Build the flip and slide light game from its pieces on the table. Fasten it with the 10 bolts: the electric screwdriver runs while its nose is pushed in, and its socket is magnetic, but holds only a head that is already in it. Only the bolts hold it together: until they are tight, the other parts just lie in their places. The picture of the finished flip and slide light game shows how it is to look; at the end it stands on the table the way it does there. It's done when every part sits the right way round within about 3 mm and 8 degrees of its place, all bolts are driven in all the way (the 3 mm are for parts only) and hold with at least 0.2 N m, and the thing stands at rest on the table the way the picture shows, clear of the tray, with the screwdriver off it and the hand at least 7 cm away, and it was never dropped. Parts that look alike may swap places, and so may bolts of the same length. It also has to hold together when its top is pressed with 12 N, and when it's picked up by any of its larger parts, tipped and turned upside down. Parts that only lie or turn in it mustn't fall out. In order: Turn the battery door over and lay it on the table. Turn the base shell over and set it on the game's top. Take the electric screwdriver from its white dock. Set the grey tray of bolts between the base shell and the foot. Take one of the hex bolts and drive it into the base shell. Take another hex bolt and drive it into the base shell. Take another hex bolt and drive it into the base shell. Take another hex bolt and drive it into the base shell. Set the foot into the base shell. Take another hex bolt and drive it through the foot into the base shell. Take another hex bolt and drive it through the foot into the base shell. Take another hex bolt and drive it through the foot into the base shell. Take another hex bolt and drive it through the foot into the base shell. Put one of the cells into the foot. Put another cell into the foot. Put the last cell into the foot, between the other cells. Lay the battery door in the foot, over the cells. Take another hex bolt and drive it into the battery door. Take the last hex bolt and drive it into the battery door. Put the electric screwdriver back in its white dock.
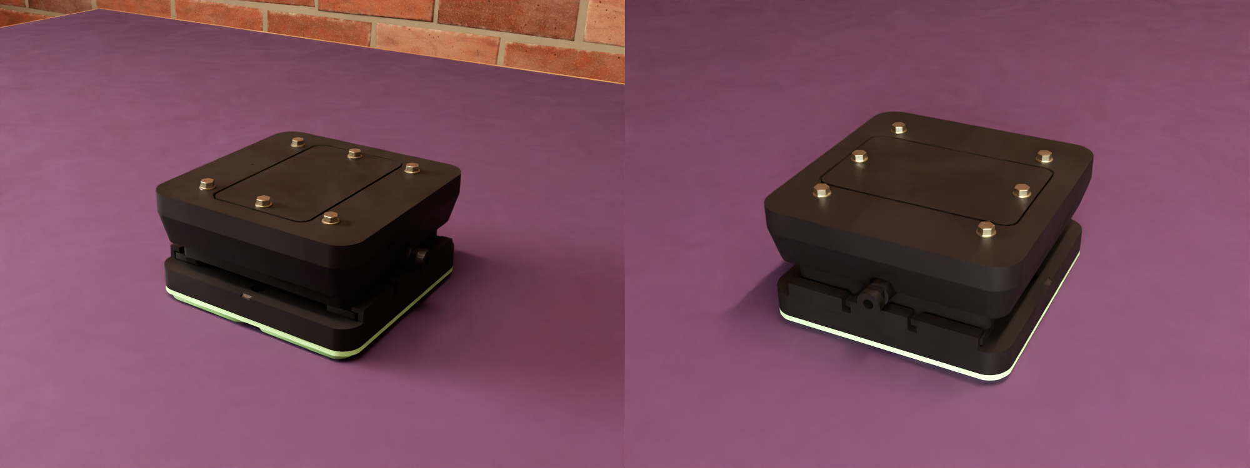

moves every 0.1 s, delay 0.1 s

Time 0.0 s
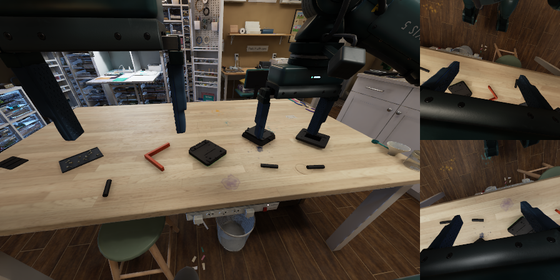C533 R541541317499600500401499488110e607520298 L478523289500600501401501487110e412503285 E492534

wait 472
E501500
E514504
E541511
E576520
E605528
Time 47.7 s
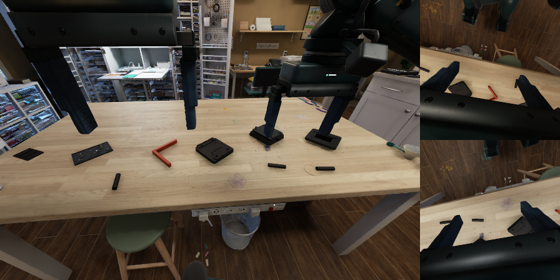C535 R549541314499600500400499497110e612519289 L483522291500600501400500496110e417502292 E497535

E618531
E614530
E590524
hold
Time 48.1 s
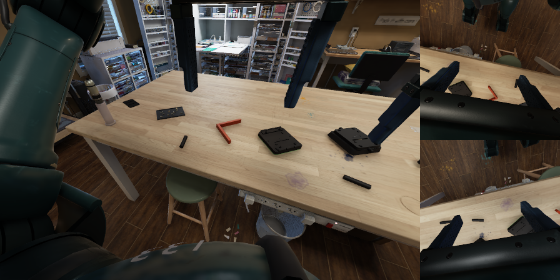C542 R582538285499600500410499543110e628517234 L513520294501600501409500542110e455500325 E524542

hold
hold
hold
hold
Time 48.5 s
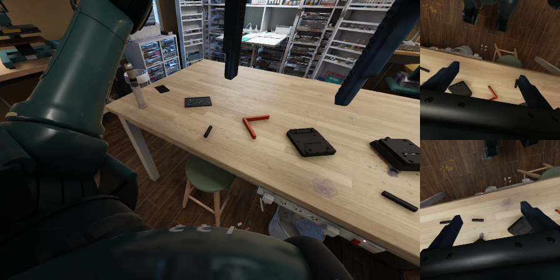C544 R589538274499600501416499554110e627516218 L522519293501600500415501553110e468499331 E532544

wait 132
E498500
E481502
E452506
E419510
E397513
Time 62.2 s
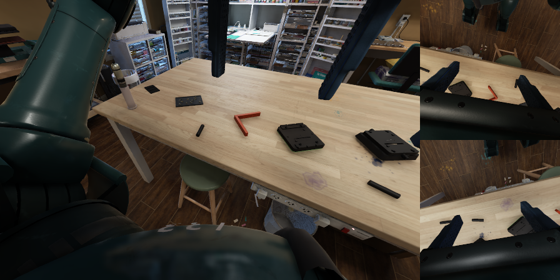C544 R584537283499600500411499545110e628516231 L515519295501600501410501545110e458499327 E526545

E396513
E416511
hold
hold
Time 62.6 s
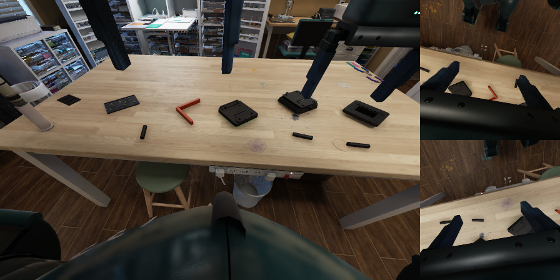C547 R557536311499600500400499507110e618515280 L490518295501600501400500506110e424498303 E503548

hold
hold
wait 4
R500499500 L500499500
R500493500e500493500 L500493500e500493500
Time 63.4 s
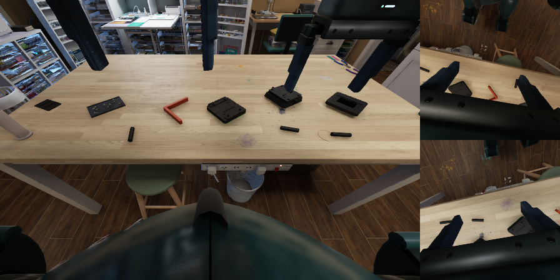C548 R553536314499600500400499502110e615515286 L486518294501600501400501501110e421498299 E500548

R500485500e500485500 L500485500e500485500
R500477500e500477500 L500478500e500477500
R500474500e500473500 L500474500e500473500
R500470500e500469500 L500470500e500469501
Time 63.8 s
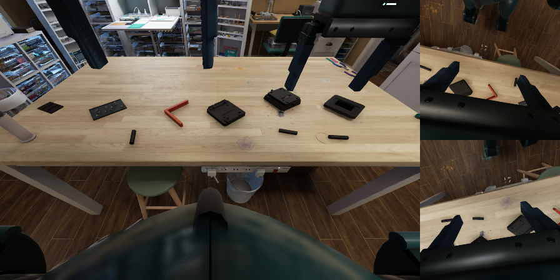C548 R553536314499600500400499502110e615515286 L486517294500600501400500501110e421497299 E500548

R500470500e501469500 L500470499e500469501
R500473500e501472501 L500473500e499471503
R500480500e502478502 L500478500e499476503
R500487500 L500485500e499483504
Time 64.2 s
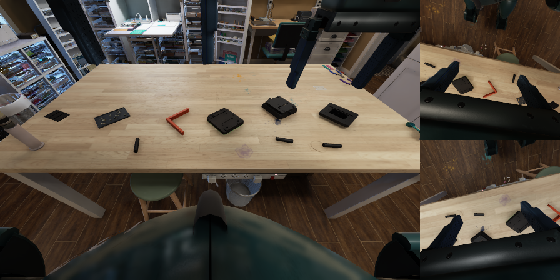C547 R553534314499600500400499502110e615513285 L486516294500600501400500501110e421496298 E500548

hold
hold
L500501500
hold
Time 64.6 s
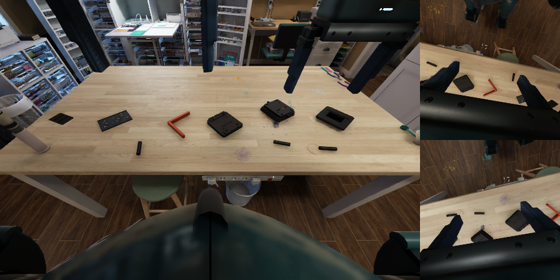C548 R553537314499600500400499502110e615515286 L486518294501600501400501501110e420498299 E500548

hold
hold
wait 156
L500500500500500500464
L500503503500499500500e497498498
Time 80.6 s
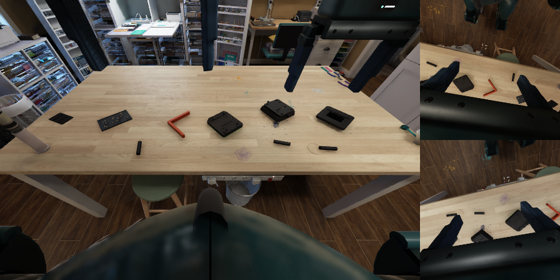C548 R553536314499600500400499502110e615514286 L486518294501600501400501501110e421498299 E500548

Re499503502 L499508507500497500500e493496494
L498515513500494500500e489496492
L497521520500492500500e487496491
L495529527500489500500e486498492
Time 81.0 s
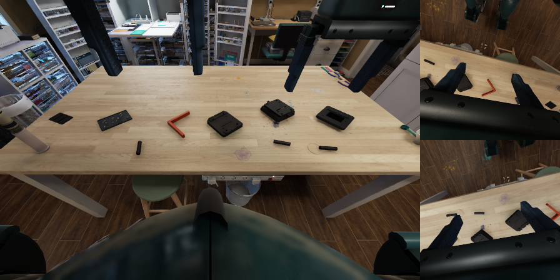C548 R553536314499600500400499502110e615515286 L486521297500600501400500496083e418497297 E500548

L493537532500486500500
L492541534500485500500e489515504
L493539532500486500500
L494538532501485500500
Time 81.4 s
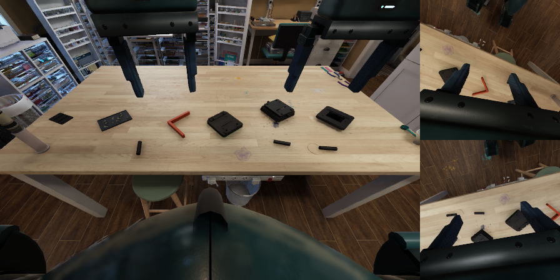C548 R553536314499600500400499502110e615515286 L484535309500600500402500478074e413499296 E500548

L496538534501485500500
L495538536501485500500
L494537535500485500500
L493537534500485499500
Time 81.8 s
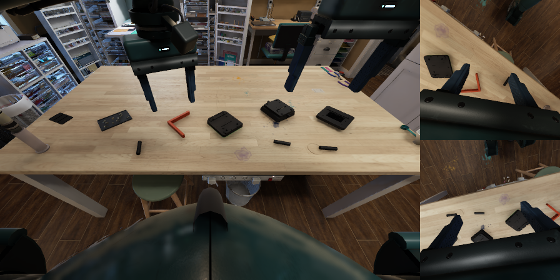C548 R553536314499600500400499502110e615515286 L482551323500600501409500458074e412507300 E500548

L494539534501485499500e502516508
L493540535501485500500
L493538534501486500500e505522510
L493538533500486500500
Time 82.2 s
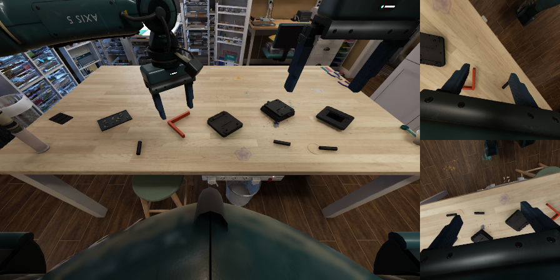C548 R553536314499600500400499502110e615515286 L479568338500600501420500439074e413514304 E500548

L493540534500485500500
L494541535501485500500
L495540534501485500500
L494539535501485500500
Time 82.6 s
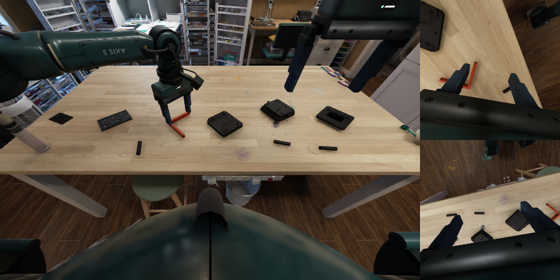C548 R553536314499600500400499502110e615515286 L476584352500600500435500424074e416524308 E500548

L493538535501485500500
L494535533501486500500
L495531528500488500500
L497523521500491500500
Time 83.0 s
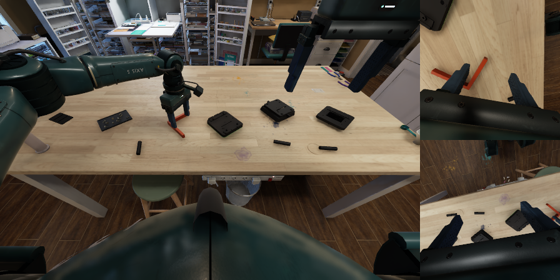C548 R553536314499600500400499502110e615515286 L474600366499600500453500412074e424534312 E500548

L498514513501495500500
L499507507501497500500
L500502503
hold
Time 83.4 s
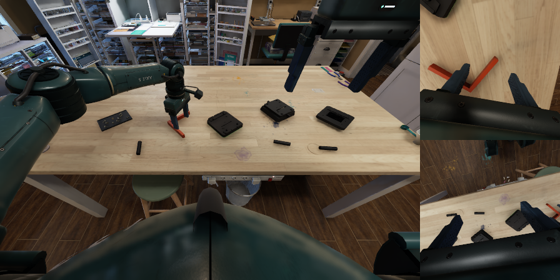C548 R553536314499600500400499502110e615515286 L473607372499600500461500408074e429538313 E500548

hold
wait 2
B500501500
B500506500
L500500500 B500514500
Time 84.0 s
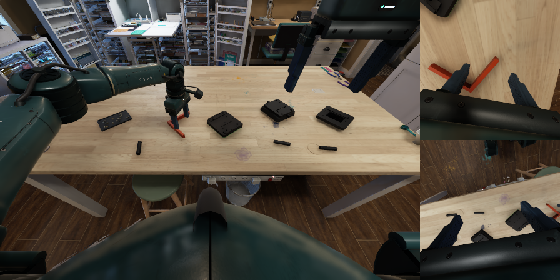C548 R553536314499600500400499502110e615515286 L473607372499600501461500408074e429539313 E500548

B500522500
B500528500
B500532500
B500533500
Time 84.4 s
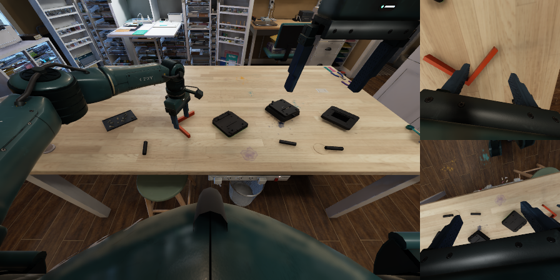C548 R553536314499600500400499502110e615515286 L473607372499600501461500408074e429539313 E500548

B500532500
B500529500
B500524500
B500517500
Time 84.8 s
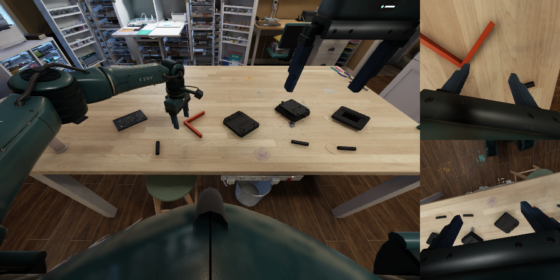C548 R553536314499600500400499502110e615515286 L473607372499600501461500408074e430539313 E500548

B500509501
hold
B500502500
B501505499
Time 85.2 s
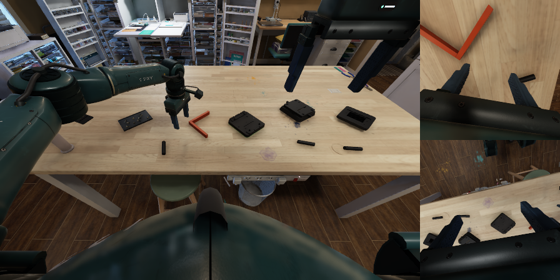C548 R553536314499600500400499502110e615515286 L473607372499600501461500408074e429539313 E500548

B501509500
B501512500
B501515500
B502518500
